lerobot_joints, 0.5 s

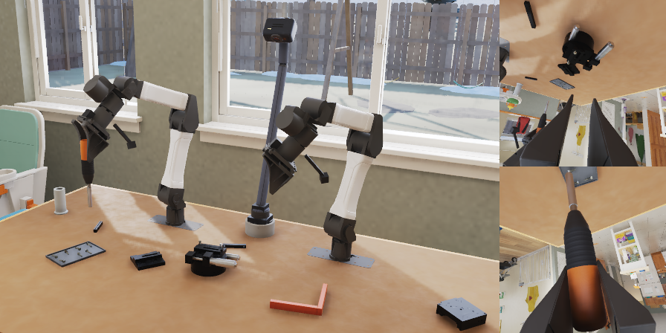R joints -23 -14 85 63 90 0, 349 -419 293, 66 -27 -70, 38 93 0, 36. L joints 25 -20 94 73 64 -34, 259 149 257, 25 -60 -76, 92 39 -1, 24. Camera 1555 667 728, -87 -40 -28, -42 91 2
{"right_j1.pos": -22.5, "right_j2.pos": -13.7, "right_j3.pos": 85.1, "right_j4.pos": 63.4, "right_j5.pos": 89.7, "right_j6.pos": -0.2, "right_grip.pos": 48, "left_j1.pos": 25.0, "left_j2.pos": -20.3, "left_j3.pos": 94.4, "left_j4.pos": 73.4, "left_j5.pos": 63.9, "left_j6.pos": -33.8, "left_grip.pos": 32}

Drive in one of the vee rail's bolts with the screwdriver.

{"right_j1.pos": -1.8, "right_j2.pos": -16.5, "right_j3.pos": 88.3, "right_j4.pos": 62.9, "right_j5.pos": 90.1, "right_j6.pos": 0.0, "right_grip.pos": 35, "left_j1.pos": 25.0, "left_j2.pos": -20.3, "left_j3.pos": 94.4, "left_j4.pos": 73.4, "left_j5.pos": 63.9, "left_j6.pos": -33.8, "left_grip.pos": 32}
